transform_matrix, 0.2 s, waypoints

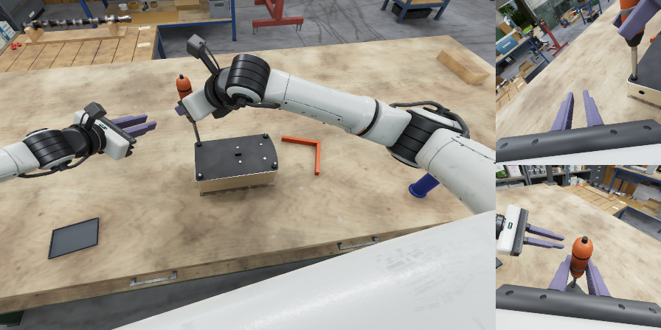R 609 4 984, 65 43 -62, 54 -84 0, 32. L 670 127 905, 70 -50 -51, -70 -64 -32, 22. Base. Head -16 55. Camera 140 -20 1355, 56 -16 -82, -28 -96 0
right matrix: 0.526 0.544 0.654 0.609 0.336 -0.839 0.427 0.004 0.781 -0.005 -0.625 0.984; gripper: 0.032
left matrix: 0.168 -0.699 0.696 0.670 -0.581 -0.640 -0.503 0.127 0.797 -0.320 -0.513 0.905; gripper: 0.022
base: 0.000 0.000 0.000
head: -0.280 0.953

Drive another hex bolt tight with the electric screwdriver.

right matrix: 0.525 0.544 0.655 0.609 0.336 -0.839 0.428 0.004 0.782 -0.004 -0.623 0.985; gripper: 0.000
left matrix: 0.167 -0.699 0.696 0.670 -0.581 -0.640 -0.503 0.127 0.797 -0.320 -0.513 0.905
head: -0.279 0.953
